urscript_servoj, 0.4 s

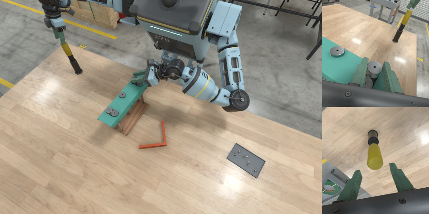R joints 138 93 -83 117 -89 102 -137, 395 -506 249, 21 -7 -98, 34 94 0, 58. L joints 84 35 -59 134 56 -51 -163, 417 -40 204, 28 -87 -40, -95 -31 1, 30. Torso joints 355. Base. Camera 904 369 901, -47 -27 -84, -46 89 -2
servoj([2.4073, 1.6257, -1.4522, 2.0378, -1.5492, 1.7889, -2.3911]) # right
rq_move(121) # right
servoj([1.4633, 0.6087, -1.0292, 2.3300, 0.9722, -0.8865, -2.8441]) # left
rq_move(186) # left
set_torso([0.355])
set_base([0.000, 0.000, 0.0000])

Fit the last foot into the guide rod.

servoj([1.4487, 0.6135, -1.0317, 2.3253, 0.9692, -0.8669, -2.8506]) # left
rq_move(221) # left
set_base([0.000, 0.000, 0.0001])
